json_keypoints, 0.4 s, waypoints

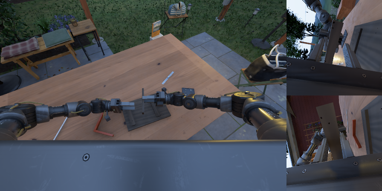R 439 -8 138, 0 100 -3, 0 -3 -100, 29. L 390 63 140, 0 -100 -3, 0 3 -100, 46. Base. Head 0 60. Camera 117 -1 744, 50 0 -87, 0 -100 0
{"right": {"points": [438.1, -127.6, 142.5, 438.6, -6.8, 162.9, 438.7, -8.5, 114.1]}, "left": {"points": [389.7, 183.1, 143.9, 390.2, 64.2, 107.3, 390.2, 62.2, 173.4]}, "base": [0.0, 0.0, 0.000], "head": [-0.001, 1.048]}

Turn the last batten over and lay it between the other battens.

{"right": {"points": [433.6, -108.0, 168.9, 432.4, 8.2, 133.6, 435.8, -7.8, 100.3]}, "left": {"points": [368.8, 241.0, 159.3, 370.0, 131.3, 99.7, 367.8, 116.4, 167.1]}, "base": [-0.1, 0.0, -0.001], "head": [0.001, 1.046]}
